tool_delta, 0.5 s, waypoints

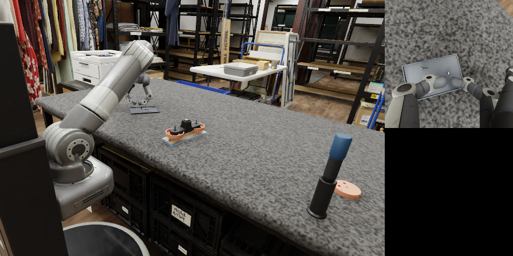R -268 394 1183, -2 91 -40, -100 -6 -8, 6, tips 0 -16 158, 30 124 157, 0 13 160, -30 124 157. Base. Camera 427, 3 40 92, 100 -7 0

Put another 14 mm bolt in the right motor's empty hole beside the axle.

R512500525500500499499t500500500i500501500m500500501r500500500
